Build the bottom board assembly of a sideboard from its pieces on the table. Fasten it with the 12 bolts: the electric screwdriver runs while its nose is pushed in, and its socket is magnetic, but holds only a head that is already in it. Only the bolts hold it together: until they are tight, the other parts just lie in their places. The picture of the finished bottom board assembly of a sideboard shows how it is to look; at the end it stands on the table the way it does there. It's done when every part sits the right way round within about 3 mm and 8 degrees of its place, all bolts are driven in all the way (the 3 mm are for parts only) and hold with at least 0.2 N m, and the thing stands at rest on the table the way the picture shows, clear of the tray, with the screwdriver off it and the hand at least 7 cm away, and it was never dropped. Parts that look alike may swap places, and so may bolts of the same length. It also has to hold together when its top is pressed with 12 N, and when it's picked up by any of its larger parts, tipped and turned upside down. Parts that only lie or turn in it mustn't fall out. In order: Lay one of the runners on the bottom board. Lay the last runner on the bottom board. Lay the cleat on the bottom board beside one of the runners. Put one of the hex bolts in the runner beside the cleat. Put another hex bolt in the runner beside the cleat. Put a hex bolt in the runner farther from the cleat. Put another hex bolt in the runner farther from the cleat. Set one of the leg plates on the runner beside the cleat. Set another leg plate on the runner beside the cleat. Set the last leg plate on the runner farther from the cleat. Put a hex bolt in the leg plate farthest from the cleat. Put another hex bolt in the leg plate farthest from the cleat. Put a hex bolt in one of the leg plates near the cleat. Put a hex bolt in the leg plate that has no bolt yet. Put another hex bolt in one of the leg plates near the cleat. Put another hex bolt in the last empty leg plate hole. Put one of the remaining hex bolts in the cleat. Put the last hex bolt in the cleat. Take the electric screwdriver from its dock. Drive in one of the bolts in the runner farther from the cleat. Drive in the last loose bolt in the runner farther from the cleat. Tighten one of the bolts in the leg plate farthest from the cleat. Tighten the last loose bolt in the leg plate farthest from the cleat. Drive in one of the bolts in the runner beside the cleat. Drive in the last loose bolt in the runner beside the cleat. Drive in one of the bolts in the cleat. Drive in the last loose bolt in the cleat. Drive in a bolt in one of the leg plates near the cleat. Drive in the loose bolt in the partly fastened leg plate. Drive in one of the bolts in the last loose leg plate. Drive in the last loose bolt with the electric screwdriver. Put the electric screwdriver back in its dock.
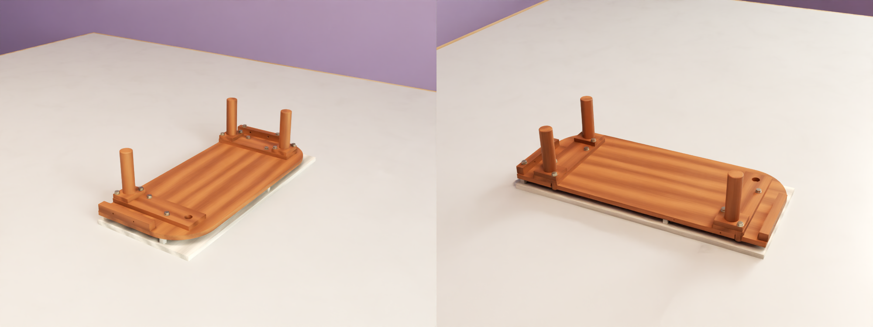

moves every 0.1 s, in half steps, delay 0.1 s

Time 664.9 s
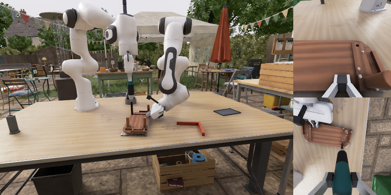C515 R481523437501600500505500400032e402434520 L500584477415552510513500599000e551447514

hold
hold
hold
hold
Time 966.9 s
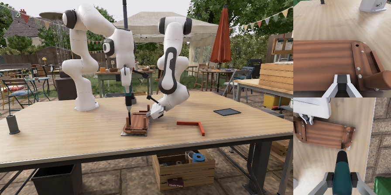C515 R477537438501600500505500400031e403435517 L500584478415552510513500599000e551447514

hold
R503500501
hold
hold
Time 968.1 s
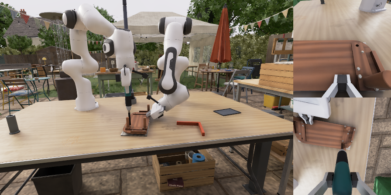C515 R477537438501600500505500400031e403435517 L500584478415552510513500599000e551447514

R503500501
R504500503
R502500503
R499500503
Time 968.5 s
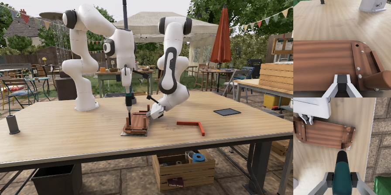C515 R477537438501600500505500400031e403436517 L500584478415552510513500599000e551447514

R498500501
R497500499
hold
hold
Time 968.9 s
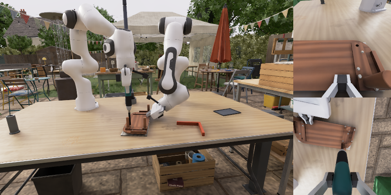C515 R477537438501600500505500400031e403435517 L500584478415552510513500599000e551447514

hold
hold
hold
hold
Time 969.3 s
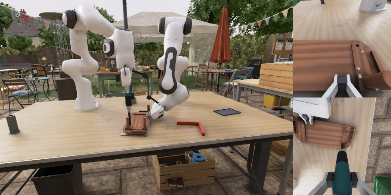C515 R477537438501600500505500400031e403435517 L500584478415552510513500599000e551447514

hold
hold
hold
hold
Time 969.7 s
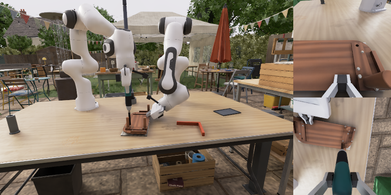C515 R477537438501600500505500400031e403435517 L500584478415552510513500599000e551447514

hold
hold
hold
hold
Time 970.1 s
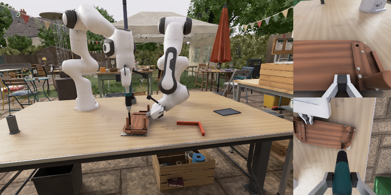C515 R477537438501600500505500400031e403435517 L500584478415552510513500599000e551447514

hold
R500502500
R500504500
R500506500
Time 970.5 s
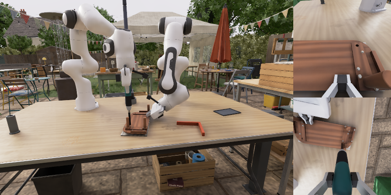C515 R477537438501600500505500400031e403435517 L500584478415552510513500599000e551447514

R500508500
R500508500
R500508500
R500508500
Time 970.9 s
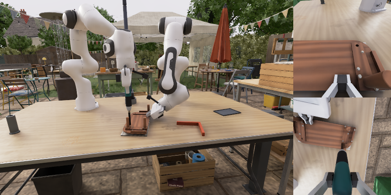C515 R477538438501600500505500400031e403435517 L500584478415552510513500599000e551447514

hold
hold
hold
hold
